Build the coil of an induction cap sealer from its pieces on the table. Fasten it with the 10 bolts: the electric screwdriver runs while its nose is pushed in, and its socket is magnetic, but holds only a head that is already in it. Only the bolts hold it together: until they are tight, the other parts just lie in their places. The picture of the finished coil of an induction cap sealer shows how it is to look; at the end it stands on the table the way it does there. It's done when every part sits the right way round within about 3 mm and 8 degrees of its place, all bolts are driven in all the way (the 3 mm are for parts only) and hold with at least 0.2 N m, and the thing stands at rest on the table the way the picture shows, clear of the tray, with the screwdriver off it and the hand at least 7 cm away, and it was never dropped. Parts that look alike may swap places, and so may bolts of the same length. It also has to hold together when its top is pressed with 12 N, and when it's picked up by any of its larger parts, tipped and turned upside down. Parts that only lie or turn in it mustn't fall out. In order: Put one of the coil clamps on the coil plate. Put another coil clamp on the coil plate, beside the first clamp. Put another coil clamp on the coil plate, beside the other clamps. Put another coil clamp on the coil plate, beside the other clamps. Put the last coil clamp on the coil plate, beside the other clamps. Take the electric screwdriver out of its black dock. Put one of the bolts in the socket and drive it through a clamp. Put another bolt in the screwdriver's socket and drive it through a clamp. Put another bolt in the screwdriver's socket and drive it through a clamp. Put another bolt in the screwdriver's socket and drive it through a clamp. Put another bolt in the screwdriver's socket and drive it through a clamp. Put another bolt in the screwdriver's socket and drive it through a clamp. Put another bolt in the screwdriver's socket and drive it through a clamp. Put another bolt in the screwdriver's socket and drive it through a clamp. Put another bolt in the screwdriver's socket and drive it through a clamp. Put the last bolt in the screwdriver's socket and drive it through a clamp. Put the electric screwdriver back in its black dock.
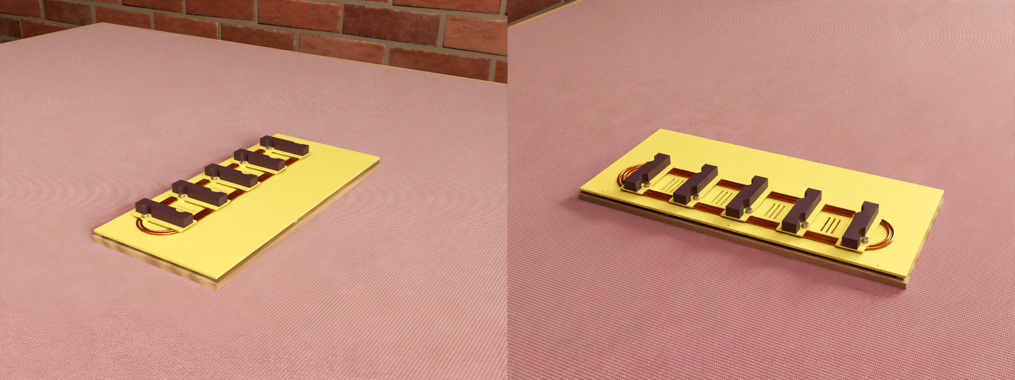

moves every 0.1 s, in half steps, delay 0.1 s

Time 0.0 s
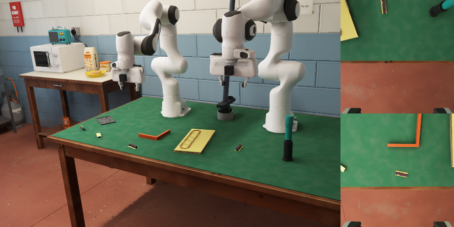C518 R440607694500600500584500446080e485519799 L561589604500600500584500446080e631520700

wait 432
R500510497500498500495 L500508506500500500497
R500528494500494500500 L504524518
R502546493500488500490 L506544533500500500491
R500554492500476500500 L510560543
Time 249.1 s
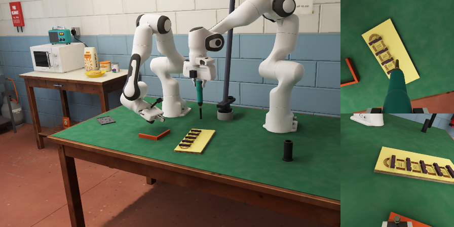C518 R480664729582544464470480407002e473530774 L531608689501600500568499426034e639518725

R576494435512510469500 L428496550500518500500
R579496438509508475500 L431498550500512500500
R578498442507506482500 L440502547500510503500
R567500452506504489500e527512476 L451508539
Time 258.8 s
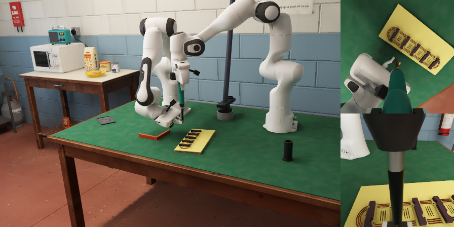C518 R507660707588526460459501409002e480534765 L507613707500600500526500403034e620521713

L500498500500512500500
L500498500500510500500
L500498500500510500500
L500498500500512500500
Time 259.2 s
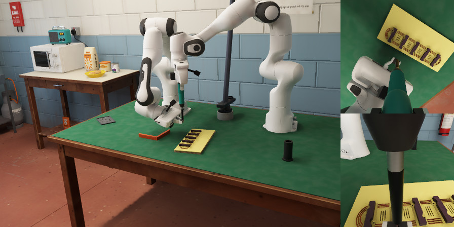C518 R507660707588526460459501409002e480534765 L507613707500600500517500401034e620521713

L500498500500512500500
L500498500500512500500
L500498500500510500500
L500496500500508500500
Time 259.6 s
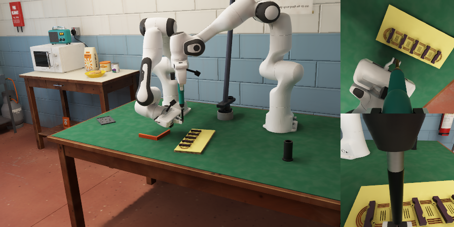C518 R507660707588526460459501409001e480534765 L507613707500600500508500400034e620521713

L500496500500502500500
L500496500500496500500
L500498500500494500500
L501500501
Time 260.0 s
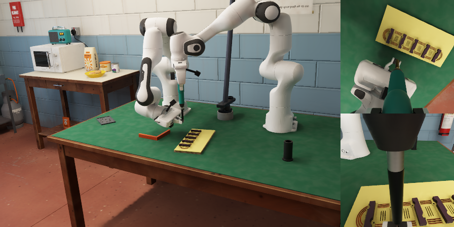C518 R507660707588526460459501409001e480534765 L507613706500600500506500400034e620521713

hold
L501502501
hold
hold
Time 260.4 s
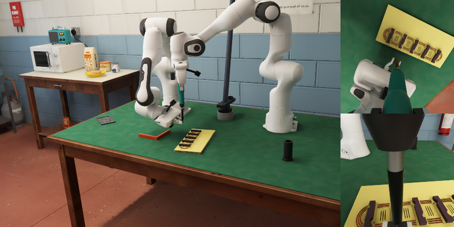C518 R507660707588526460459501409001e480534765 L507613707500600500507500400034e620521714

L500500500
hold
hold
hold
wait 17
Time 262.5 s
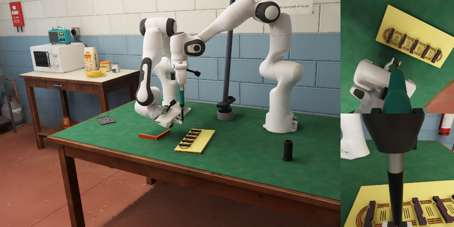C518 R507660707588526461459501409001e480534765 L507614707500600500507500400034e620521713

hold
hold
hold
hold
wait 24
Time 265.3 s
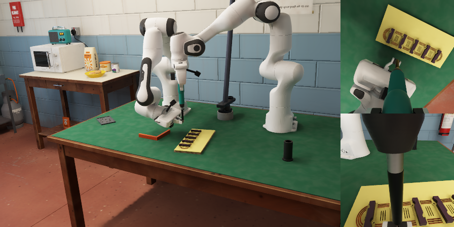C518 R507660707588526460459501409001e480534765 L507614707500600500507500400034e620521713

hold
hold
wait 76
R500500500500500500514
R500500500500500500509
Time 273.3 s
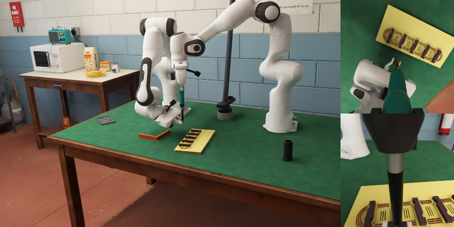C518 R507660707588526460459501409001e480534765 L507614707500600500507500400034e620521713

hold
hold
hold
R484498507 L501488501
R463494519 L506476503
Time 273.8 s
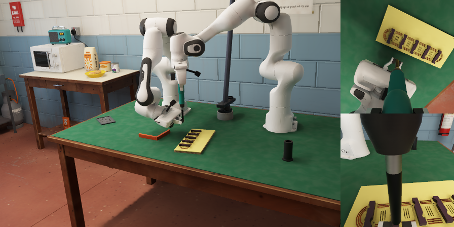C518 R507660707588526460459501409010e480534765 L508614707501600500507500400034e620521713

R437494533501500501500 L521484510499502501500
R424496545503500503500 L542506518
R418504554504500507500 L560528525500504500500
R415510559507500513500 L573540527500508500500
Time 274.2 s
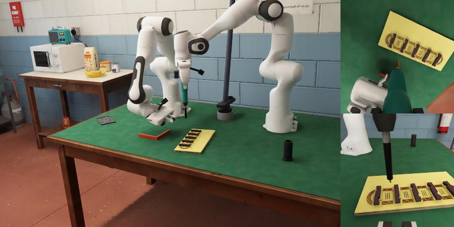C518 R493659715588528461459501409010e476533768 L514613710500600500506500400034e625519717

R413512562511500520500 L572548525
R408510563515500524500 L562548521499504499500
R408508560516500529500 L542548515
R411508558518502533500 L521546510
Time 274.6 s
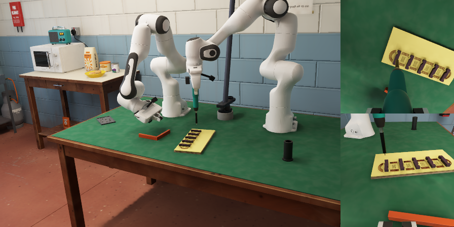C518 R473661728582544463458503409010e471530775 L528624715500600499502499400034e633518724

R415510559518502533500 L507540504
R417508561519502531500 L500528500
R414508563519502531500 L499514499
R410510565518500533500 L499504499
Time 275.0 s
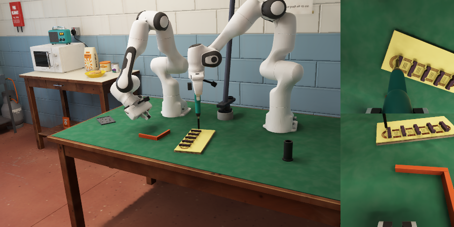C518 R455663741568566469455504411010e471525785 L529631715500600499502499400034e631518723

R408512563518500533500
R408510560518502533500
R410508559518504533500
R413506559516504534500
